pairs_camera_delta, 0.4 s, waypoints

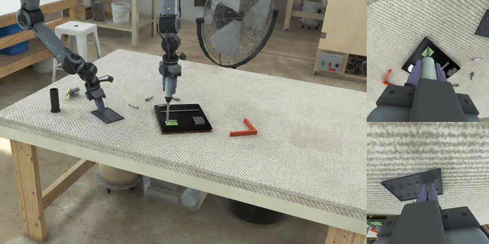R -397 -64 2024, 18 78 60, -61 -39 69, 7. L -62 -142 1834, -6 89 45, -66 -37 66, 35. Base. Camera 1663, 6 -89 -45

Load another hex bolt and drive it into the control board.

R: position x=+0 y=+3 z=+1 rotation rx=+0.0 ry=-0.1 rz=-0.1 grip=+1 | L: position x=+1 y=+1 z=+0 rotation rx=-0.1 ry=+0.0 rz=-0.1 grip=-34 | base forward=+0 left=+0 turn_left=+0.0
